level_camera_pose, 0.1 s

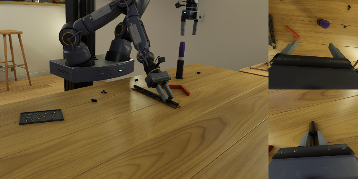R 166 367 1076, 46 67 -58, -79 1 -61, 29. L 309 117 1462, -1 100 0, 69 1 72, 110. Base. Camera 397, 1 30 95, 100 -5 0
R542592519546567442421501439029 L577529616499600500569501572110 B500500500

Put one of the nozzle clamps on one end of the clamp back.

R542593519546567442421501439027
